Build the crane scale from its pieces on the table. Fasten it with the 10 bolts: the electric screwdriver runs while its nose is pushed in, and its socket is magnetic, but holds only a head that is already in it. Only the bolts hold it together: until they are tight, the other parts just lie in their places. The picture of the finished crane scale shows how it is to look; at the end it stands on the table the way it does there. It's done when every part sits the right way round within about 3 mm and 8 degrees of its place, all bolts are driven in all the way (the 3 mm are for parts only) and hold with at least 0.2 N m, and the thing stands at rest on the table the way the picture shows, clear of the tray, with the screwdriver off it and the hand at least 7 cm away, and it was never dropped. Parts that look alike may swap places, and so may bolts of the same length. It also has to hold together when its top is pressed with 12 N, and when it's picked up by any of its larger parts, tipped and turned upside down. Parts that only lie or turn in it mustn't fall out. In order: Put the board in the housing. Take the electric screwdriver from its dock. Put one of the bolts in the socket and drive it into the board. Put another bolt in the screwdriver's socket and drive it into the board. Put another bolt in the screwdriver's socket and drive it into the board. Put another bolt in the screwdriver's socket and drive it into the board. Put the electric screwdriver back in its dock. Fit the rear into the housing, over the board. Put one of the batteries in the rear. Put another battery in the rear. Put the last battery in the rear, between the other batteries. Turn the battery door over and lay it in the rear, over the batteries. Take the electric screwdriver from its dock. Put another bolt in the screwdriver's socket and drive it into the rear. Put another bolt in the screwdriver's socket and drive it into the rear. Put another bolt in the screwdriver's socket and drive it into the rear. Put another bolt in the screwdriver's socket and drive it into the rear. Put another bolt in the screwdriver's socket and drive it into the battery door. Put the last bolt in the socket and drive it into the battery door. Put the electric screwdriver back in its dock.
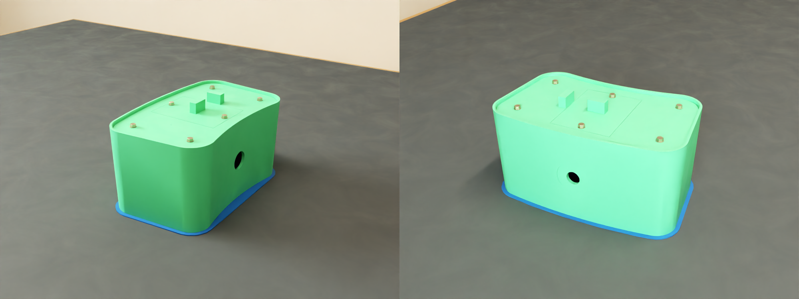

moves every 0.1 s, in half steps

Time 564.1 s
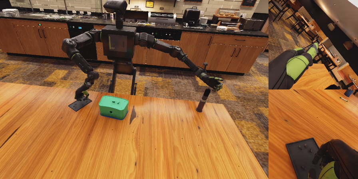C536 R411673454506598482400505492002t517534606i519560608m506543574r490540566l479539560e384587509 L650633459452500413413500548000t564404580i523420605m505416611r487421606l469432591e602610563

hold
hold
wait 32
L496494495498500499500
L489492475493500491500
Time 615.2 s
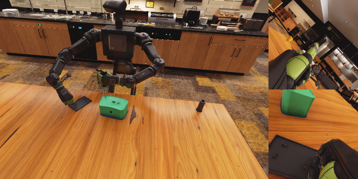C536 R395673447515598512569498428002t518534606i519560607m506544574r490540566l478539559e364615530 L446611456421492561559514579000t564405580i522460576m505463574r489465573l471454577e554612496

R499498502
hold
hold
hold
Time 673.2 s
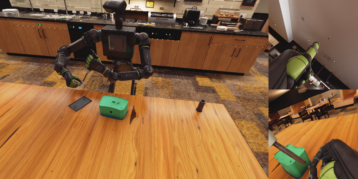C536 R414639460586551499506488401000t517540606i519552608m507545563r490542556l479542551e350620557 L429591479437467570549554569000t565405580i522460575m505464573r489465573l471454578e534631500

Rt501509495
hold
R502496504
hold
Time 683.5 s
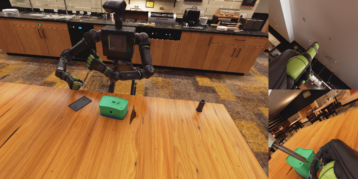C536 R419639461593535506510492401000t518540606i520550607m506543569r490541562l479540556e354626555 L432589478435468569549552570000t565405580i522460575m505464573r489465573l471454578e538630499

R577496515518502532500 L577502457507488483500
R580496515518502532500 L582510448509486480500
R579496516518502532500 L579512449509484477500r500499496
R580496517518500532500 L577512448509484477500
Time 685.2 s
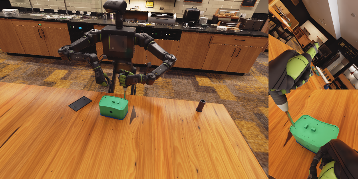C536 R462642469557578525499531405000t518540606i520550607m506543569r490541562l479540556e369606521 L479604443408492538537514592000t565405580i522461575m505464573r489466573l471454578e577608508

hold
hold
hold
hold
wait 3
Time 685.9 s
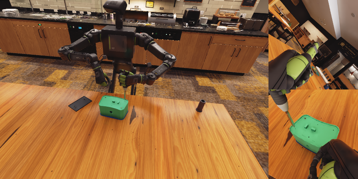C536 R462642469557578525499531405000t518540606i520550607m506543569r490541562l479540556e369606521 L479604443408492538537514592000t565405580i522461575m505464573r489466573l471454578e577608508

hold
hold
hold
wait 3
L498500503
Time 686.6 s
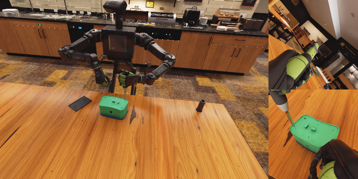C536 R462642469557578525499531405000t518540606i520550607m506543569r490541562l479540556e369606521 L479604443408492538537514592000t565405580i522461575m505464573r489466573l471454578e577608508

L494504506
L494506506
L497506505
L502506501
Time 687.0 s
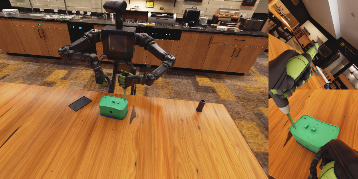C536 R462642469557578525499531405000t518540606i520550607m506543569r490541562l479540556e369606521 L478606444408492538537514592000t565405580i522461575m505464573r489466573l471454578e576609508

L501504498
L501502498
L500500500
L498496503
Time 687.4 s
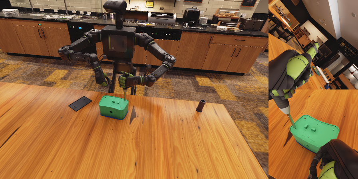C536 R462642469557578525499531405000t518540606i520550607m506543569r490541562l479540556e369606521 L479608443408492538537514592000t565405580i522461575m505464573r489466573l471454578e576610508

L498494503
hold
hold
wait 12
L500498504
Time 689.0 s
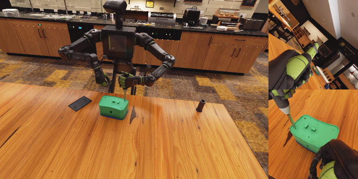C536 R462642469557578525499531405000t518540606i520550607m506543569r490541562l479540556e369606521 L479607443408492538537514592000t565405580i522461575m505464573r489466573l471454578e576610508

hold
L500498504
hold
L496498502
hold
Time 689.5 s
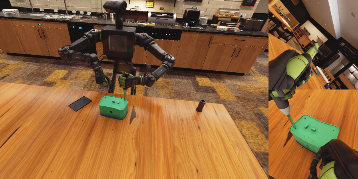C536 R462642469557578525499531405000t518540606i520550607m506543569r490541562l479540556e369606521 L479608443408492538537514592000t565405580i522461575m505464573r489466573l471454578e576610508

L497498501
L500498500r500499496
L502498501
hold
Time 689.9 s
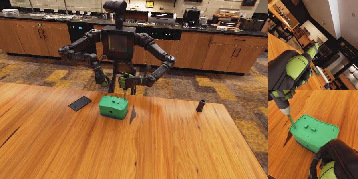C536 R462642469557578525499531405000t518540606i520550607m506543569r490541562l479540556e369606521 L479608443408492538537514592000t565405580i522461575m505464573r489466572l471454578e576610508

L502498504
L500498504
hold
L496498502
hold
L498498503
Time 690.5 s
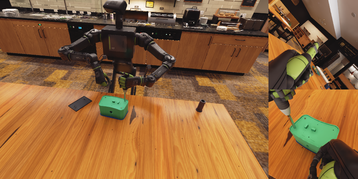C536 R462642469557578525499531405000t518540606i520550607m506543569r490541562l479540556e369606521 L479608443408492538537514592000t565405580i522461575m505464573r489466572l471454578e576610508

hold
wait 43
L499500502
L499506502
L498510503500500500500
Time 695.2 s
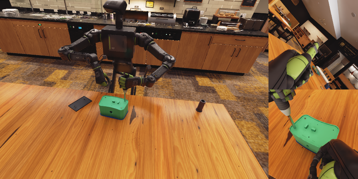C536 R462642469557578525499531405000t518540606i520550607m506543569r490541562l479540556e369606521 L479609443408492538537514592000t565405580i522461575m505464573r489466572l471454578e576610508

L498514503502500501500
hold
L499508502503500502500
L499508502
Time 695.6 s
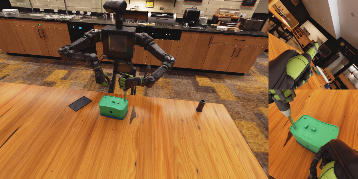C536 R462642469557578525499531405000t518540606i520550607m506543569r490541562l479540556e369606521 L479610443408492538537514592000t565405580i522461575m505464573r489466572l471454578e575611508

hold
hold
hold
R497498501500502500500
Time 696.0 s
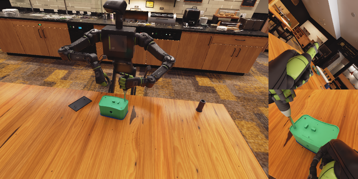C536 R462642469557578525499531405000t518540606i520550607m506543569r490541562l479540556e369606521 L479610443408492538537514592000t565405580i522461575m505464573r489466572l471454578e575611508

R480504495498518503500t500500499i500501500m500500501r500500501l500500501
R457514491498536508500t499497500i499505500m500500502r500500502l500500502 L499510502
R438518487498552511500t500495500i499509500m500500502
R427520482499562513500m500500502r500500502l500500502
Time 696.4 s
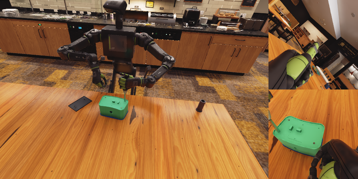C536 R453645466557581510474530408000t518538606i519554607m506543571r490541564l478540558e366607524 L479610443408492538537514592000t565405580i522461575m505464573r489466572l471454578e575611508

R426522480501564514500t500497500m500500502r500499502l500499502
R430524477502566515500m500500502
R432524478505566515500m500500502e515500486 L499510502
R432526478507566516500 Le497504498
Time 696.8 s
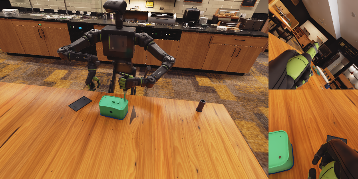C536 R439650461549586487435527429001t518535606i519559607m506543573r490540566l478539560e366608524 L479610443408492538537514592000t565405580i522461575m505464573r489466572l471454578e575611508

R431526475508566514500
R433524476508566514500
R432524478510566515500
R430526477511566513500
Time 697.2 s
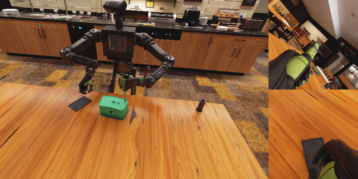C536 R421657455526592472405520478002t518534606i519559607m506543574r490540566l478539560e372610520 L479610443408492538537514592000t565405580i522461575m505464573r489466572l471454578e575611508

R431528475512566512500e538506476 L498510503
R431528475513564510500
R435528473512564507500
R439534473513564505500
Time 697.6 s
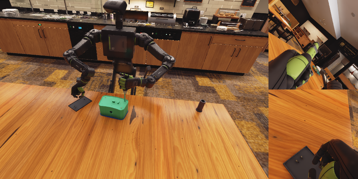C536 R405664449506596473405513528002t518534606i519559607m506543574r490540566l478539560e381612515 L479611443408492538537514592000t565405580i522461575m505464573r489466572l471454578e575611508

R456542483510552503500
R477550496506534501500 L499510502
R490534501503518499500
R496510502
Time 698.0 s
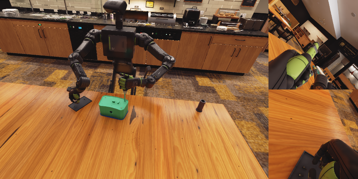C536 R398673447498598479416510554002t518534606i519559607m506543574r490540566l478539560e391615511 L479611443408492538537514592000t565405580i522461575m505464573r489466572l471454578e575611508

R499500502
hold
L499510502
hold
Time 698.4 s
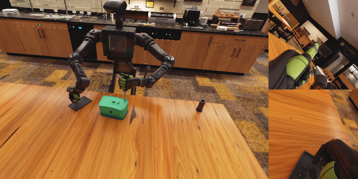C536 R398673447498598479417510555002t518534606i519559607m506543574r490540566l478539560e391615511 L479611443408492538537514592000t565405580i522461575m505464573r489466572l471454578e575611508

hold
hold
L499510502
hold
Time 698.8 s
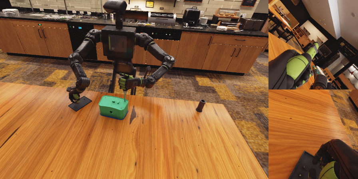C536 R398673447498598479417510555002t518534606i519559607m506543574r490540566l478539560e391615512 L479611443408492538537514592000t565405580i522461575m505464573r489466572l471454578e575611508

hold
L498510503
hold
Lm500498494r500499495
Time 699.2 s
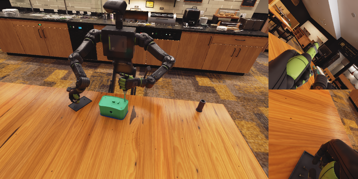C536 R398673447498598479417510555002t518534606i519559607m506543574r490540566l478539560e391615512 L479611443408492538536514592000t565405580i522460575m505464573r489466572l471454578e575611508

L499510502
L499506502502500501500
L499500502501500498500
L499474502
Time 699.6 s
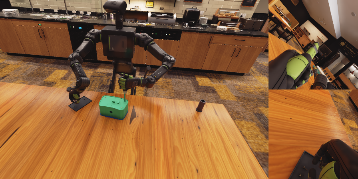C536 R398673447498598479417510555002t518534606i519559607m506543574r490540566l478539560e391615512 L479610443408493538537514592000t565405580i522460575m505464573r489466572l471454578e576611508

L498440499
L499434502
L499468506
hold
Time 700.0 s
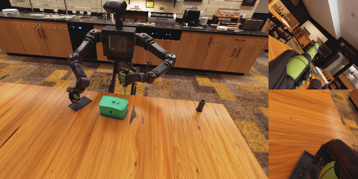C536 R398673446498598479417510555002t518534606i519559607m506543574r490540566l478539560e391615512 L479601443408492538537514592000t565405580i522461575m505464573r489466572l471454578e577606507

hold
hold
hold
hold
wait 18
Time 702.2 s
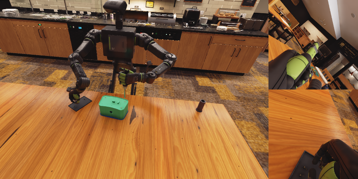C536 R398673446498598479417510555002t518534606i519559607m506543574r490540566l478539560e391615512 L479601443408492538537514592000t565405580i522461575m505464573r489466572l471454578e577606507

R499498502500498500500
R496502500500492500500
R495506497500488500500
R495508497500486500500
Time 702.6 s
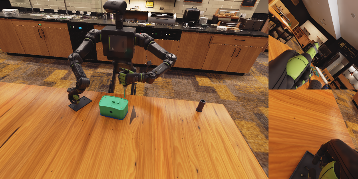C536 R398674446499598479414510550002t518534606i519559607m506543574r490540566l478539560e390615512 L479601443408492538537514592000t565405580i522461575m505464573r489466572l471454578e577606507

R495508497500484500500e497496501
R495508497500486500500
R496508500
R496510502500498500500
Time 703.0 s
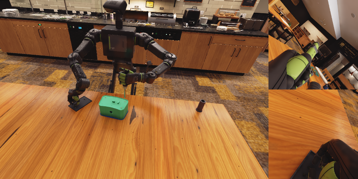C536 R397677445501598479410510542002t518534606i519559607m506543574r490540566l478539560e389615513 L479602443408492538537514592000t565405580i522461575m505464573r489466572l471454578e577606507

R499506502
R500506500
R499506502
R501506503
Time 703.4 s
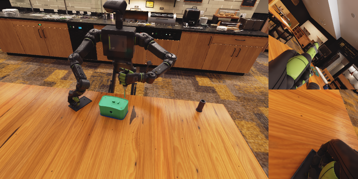C536 R397679445501598479410510542002t518534606i519559607m506543574r490540566l478539560e390616513 L479601443408492538537514592000t565405580i522461575m505464573r489466572l471454578e577606507

R500506504
R498506503
R499498502
Ri499502501
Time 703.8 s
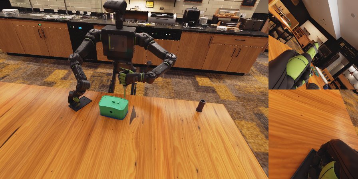C536 R397679445500598479410509542001t518534606i519559607m506543574r490540566l478539560e390616513 L479601443408492538537514592000t565405580i522461575m505464573r489466572l471454578e577606507

Ri499501501
hold
hold
R498498503i500501501
hold
hold
hold
Ri499501501
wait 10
Ri500500501
Rt500504500i501495500
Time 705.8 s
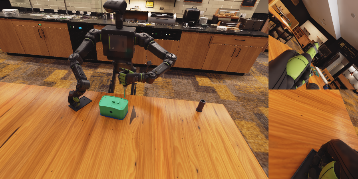C536 R397679445500598479410509542002t518534606i518559608m506543574r490540566l478539560e390616513 L479601443408492538537514592000t565405580i522461575m505464573r489466572l471454578e577606507

hold
Ri501495500
Rt500502500i500495500
hold
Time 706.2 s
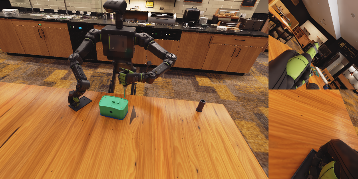C536 R397679445500598479410509542000t518539606i519553608m506543574r490540566l478539560e390616513 L479601443408492538537514592000t565405580i522461575m505464573r489466572l471454578e577606507

R499500502t500498500i500499500
Rt500500499i500498499m500500499r500500499l501500499
Rm500500498r500500498l501501498
Rm500500497
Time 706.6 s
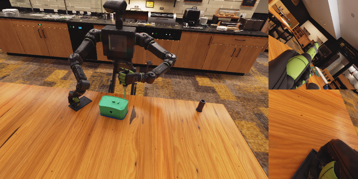C536 R397679445500598479410509542000t518538606i519551607m506543573r490540564l479539558e390616513 L479601443408492538537514592000t565405580i522461575m505464573r489466572l471454578e577606507

Rr500501498l500500498
Rm500500498
Rl500500499
hold
hold
Rr500500499
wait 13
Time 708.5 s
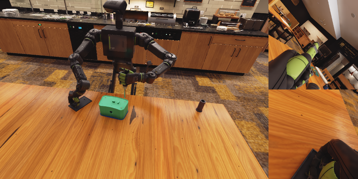C536 R397679445500598479410510542000t518538606i519551607m506543570r490541562l479540557e390616513 L479601443408492538537514592000t565405580i522461575m505464573r489466572l471454578e577606507

R499496502
R499490502
R500486504
R500484504
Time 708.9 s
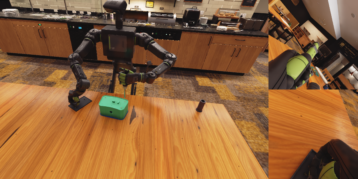C536 R397678445501598479410510542000t518538606i519551608m506543570r490541562l479540557e390616513 L479601443408492538537514592000t565405580i522461575m505464573r489466572l471454578e577606507

R499488502
hold
Rt500501500
Ri500499499
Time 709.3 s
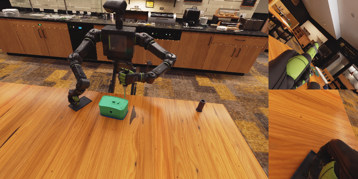C536 R397677445501598479410510542000t518538606i519551608m506543570r490541562l479540557e390615513 L479601443408492538537514592000t565405580i522461575m505464573r489466572l471454578e577606507

hold
hold
hold
hold
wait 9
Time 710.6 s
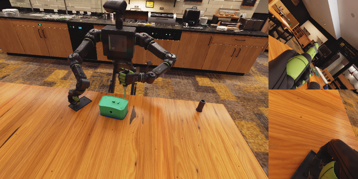C536 R397677445501598479410510542000t518538606i519551608m506543570r490541562l479540557e390615513 L479601443408492538537514592000t565405580i522461575m505464573r489466572l471454578e577606507

R498486503500498500500
R498462503500494500500
R498450503500482500500
R500460504500460500500
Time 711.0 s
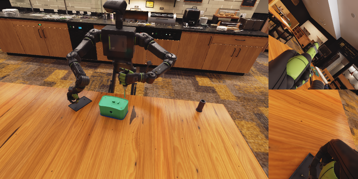C536 R397672445501598479408510539000t518538606i519551607m506543570r490541562l479540557e386613513 L479601443408492538537514592000t565405580i522461575m505464573r489466572l471454578e577606507

R497476505500440500500
R495488504498434499500e440484530
R498494503498432499500 L488494509497502501500
R500494504498432499500 L467490525496506507500
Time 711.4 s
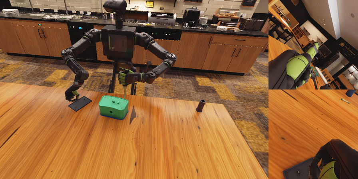C536 R397667445511598482401509488000t518538606i519551607m506543570r490541562l479540557e373610520 L478601444408492538537515592000t565405580i522461575m505464573r489466572l471454578e577606507

R499496506498434499500 L443486541492510514500
R500494507497434498500 L426482554489514519500
R502492508497434498500e452484539 L418480561488518521500
R502490508495434497500 L415480561488518521500
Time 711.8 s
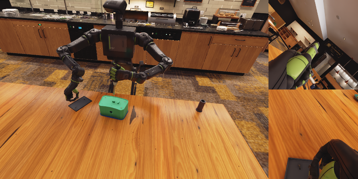C536 R398666446520597488420509441000t518538606i519551607m506543570r490541562l479540557e362607528 L463598455415482549544526586000t565405580i522461575m505464573r489466572l471454578e568614504

R505490508494434494500 L414482558488516523500
R504488509493434491500 L415478557488516523500
R503490511493434489500e468484539 L415478557488516521500
R507490511493434484500 L414478558488516521500
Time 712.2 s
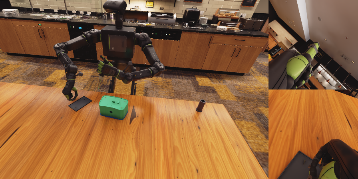C536 R399665448528596495454509412000t518538606i519551607m506543570r490541562l479540557e354604537 L447594466424474560548540578000t565405580i522461575m505464573r489466572l471454578e552624500

R507488511493438480500 L421480555488516521500
R504488509494444478500 L439486545490512517500
R503486506497448477500 L454488535493508512500
R507486509498450471500 L475492522496506507500
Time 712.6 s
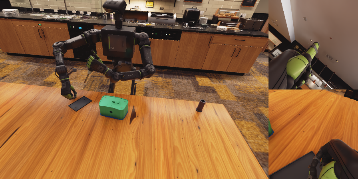C536 R400663451543590509503508400000t518538606i519551607m506543570r490541562l479540557e352604541 L430590478436468570549553569000t565405580i522461575m505464573r489466572l471454578e536628498

R508484510500452465500
R512484512503460455500
R511486516508470444500
R509488519512486437500
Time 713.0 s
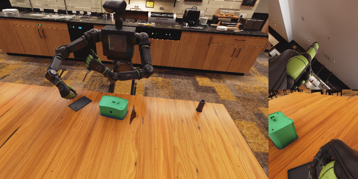C536 R403659454565571527535504406000t518538606i519551607m506543570r490541562l479540557e357613537 L429590478437468571549554568000t565405580i522461575m505464573r489466572l471454578e534628498

R508488518515502435500
R508488518519510437500
R511490521521512438500e532562509
R510494515517508456500
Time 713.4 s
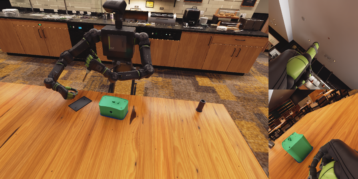C536 R405656457589535530532499405000t518538606i519551607m506543570r490541562l479540557e363625538 L429590479437468571550554568000t565405580i522461575m505464573r489466572l471454578e534628498

R505498508507504483500 L503496502499500502500
hold
R503498502500500500500
R503498502
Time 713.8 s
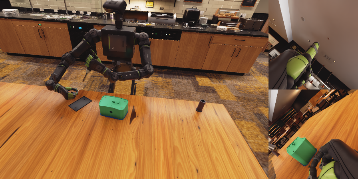C536 R406655458594520528529500404000t518538606i519551607m506543570r490541562l479540557e364628539 L429590479437468571549554568000t565405580i522461575m505464573r489466572l471454578e534628498

hold
hold
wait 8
Ri500499500
hold
